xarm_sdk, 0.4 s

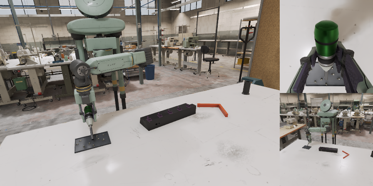R 625 -179 71, -12 0 -99, 5 100 0, 37. Base. Camera 1355 -198 429, -87 35 -34, 39 92 -6
arm.set_servo_cartesian([625.2, -178.7, 70.8, -179.9, -7.0, 177.1])
arm.set_gripper_position(259)
base.move(0.0, 0.0, 0.0)

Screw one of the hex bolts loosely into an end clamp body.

arm.set_servo_cartesian([642.4, -201.2, 62.2, -189.0, -6.9, 184.1])
arm.set_gripper_position(143)
base.move(0.1, 0.0, 0.0)
